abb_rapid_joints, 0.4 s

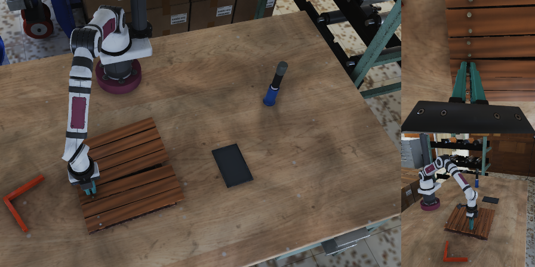R joints 22 53 75 -16 61 -38, 460 -189 52, 0 1 -100, 2 100 1, 6. Camera 1003 -117 1210, -47 24 -85, 32 94 8
MoveAbsJ [22.4,53.4,74.9,-16.1,60.5,-37.9], vmax, fine, tool0;
g_MoveTo 6.2;

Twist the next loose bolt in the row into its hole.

MoveAbsJ [22.4,53.7,74.9,-16.0,60.2,-37.7], vmax, fine, tool0;
g_MoveTo 0.0;
